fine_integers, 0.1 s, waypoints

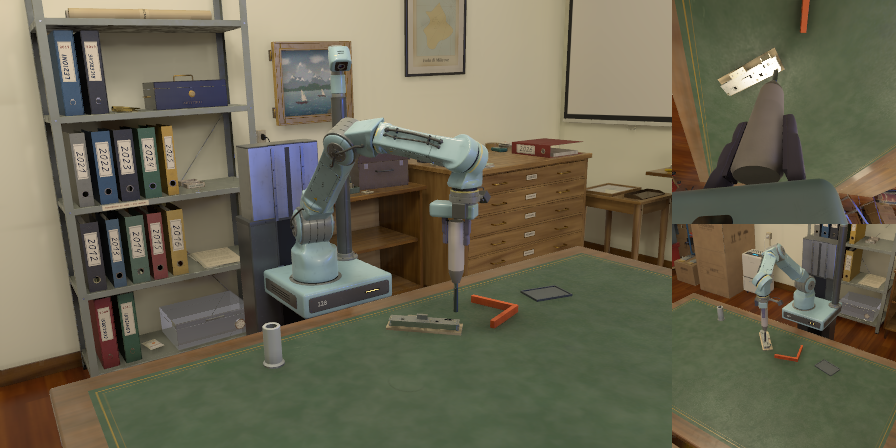R 653 81 237, -1 1 -100, 86 51 0, 37. Base. Camera 1635 -831 608, -84 49 -24, 51 86 -4
65257,8127,23665,-15575,-27177,-9,3731,0,0,0

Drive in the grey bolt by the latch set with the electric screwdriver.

65223,8054,23798,-15768,-27077,-50,2716,4,12,1
